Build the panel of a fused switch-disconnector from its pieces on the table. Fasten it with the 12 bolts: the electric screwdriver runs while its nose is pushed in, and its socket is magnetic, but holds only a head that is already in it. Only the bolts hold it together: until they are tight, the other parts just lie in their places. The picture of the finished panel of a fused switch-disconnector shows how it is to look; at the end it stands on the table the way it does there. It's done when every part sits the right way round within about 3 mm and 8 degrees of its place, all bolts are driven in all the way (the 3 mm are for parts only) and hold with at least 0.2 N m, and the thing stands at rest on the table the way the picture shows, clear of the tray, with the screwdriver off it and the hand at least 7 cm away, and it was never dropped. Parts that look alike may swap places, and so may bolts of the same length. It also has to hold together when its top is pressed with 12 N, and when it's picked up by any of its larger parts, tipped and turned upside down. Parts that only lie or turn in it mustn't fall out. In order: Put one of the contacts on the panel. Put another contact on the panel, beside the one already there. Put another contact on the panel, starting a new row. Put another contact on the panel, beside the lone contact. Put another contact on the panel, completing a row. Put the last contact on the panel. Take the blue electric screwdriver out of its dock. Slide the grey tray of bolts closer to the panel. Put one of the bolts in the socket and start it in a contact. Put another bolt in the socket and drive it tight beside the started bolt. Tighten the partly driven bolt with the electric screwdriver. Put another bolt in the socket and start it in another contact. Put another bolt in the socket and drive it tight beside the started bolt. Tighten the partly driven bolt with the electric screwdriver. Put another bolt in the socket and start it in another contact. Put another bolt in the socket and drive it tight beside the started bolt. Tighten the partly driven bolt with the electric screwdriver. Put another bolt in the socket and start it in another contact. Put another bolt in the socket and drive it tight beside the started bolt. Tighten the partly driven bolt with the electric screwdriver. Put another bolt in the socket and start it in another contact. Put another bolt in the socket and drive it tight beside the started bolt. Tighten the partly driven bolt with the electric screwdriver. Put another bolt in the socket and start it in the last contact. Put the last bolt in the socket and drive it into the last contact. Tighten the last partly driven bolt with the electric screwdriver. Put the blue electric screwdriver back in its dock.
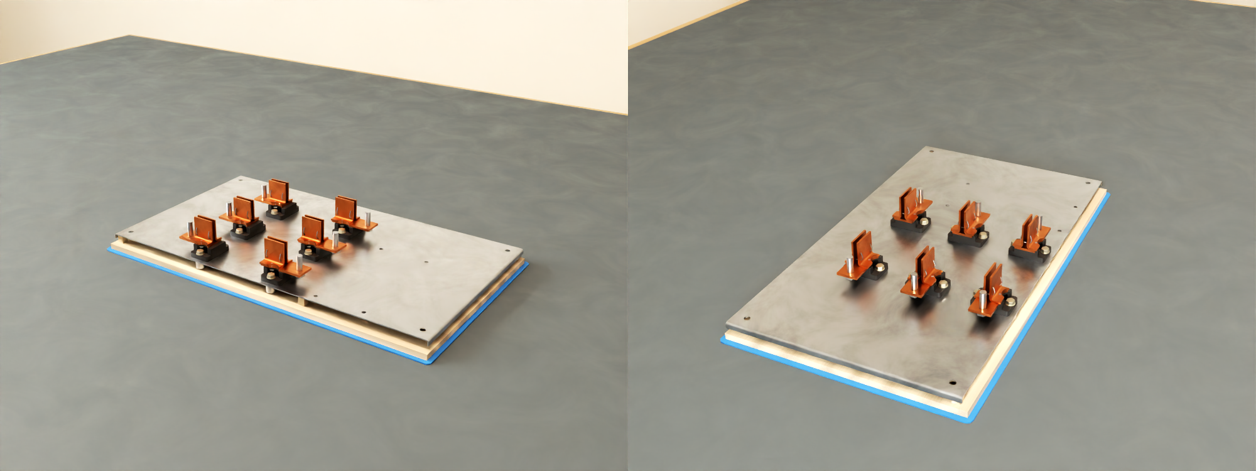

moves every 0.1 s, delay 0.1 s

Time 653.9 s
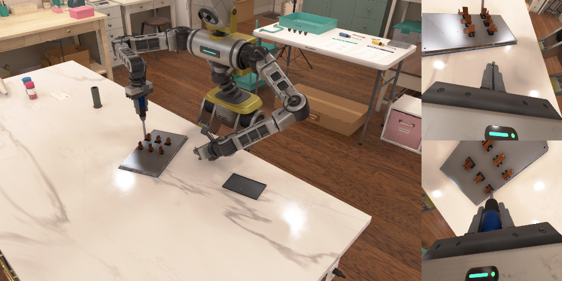C533 R425692603501600499429500429031e396641669 L485718564442552563573500568001e579654541

hold
hold
hold
hold
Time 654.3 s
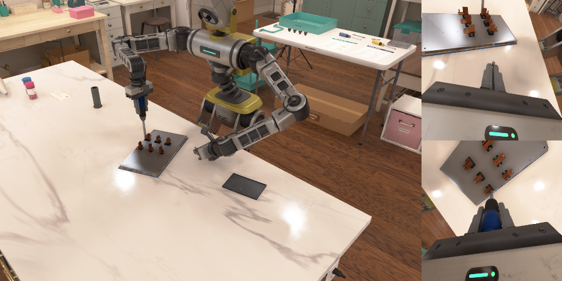C533 R425692603501600499429500429031e396641669 L485718564442552563573500568001e579654541

hold
hold
hold
R500503500
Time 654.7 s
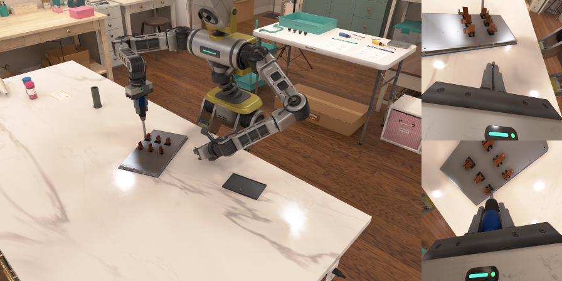C533 R425692603501600499429500429031e396641669 L485718564442552563573500568001e579654541

R499504500
R500505500
R500505500
R500505500
